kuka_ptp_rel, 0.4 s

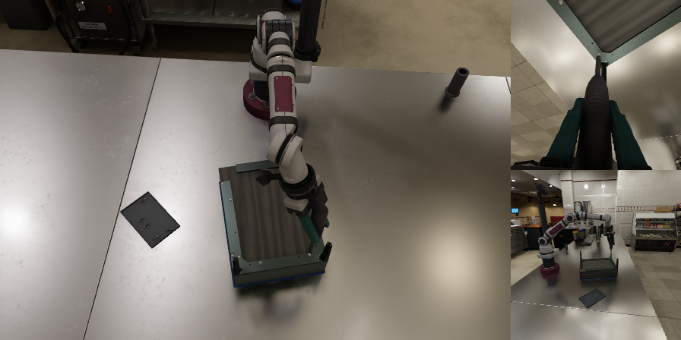R joints -5 48 49 -3 84 -86, 567 136 242, 19 36 -92, -88 47 0, 32. Camera 981 36 1108, -54 -5 -84, -8 100 0

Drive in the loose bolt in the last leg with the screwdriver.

PTP_REL {A1 -0.04, A2 0.14, A3 0.91, A4 0.60, A5 -1.27, A6 0.11}
GRIP(0.0)
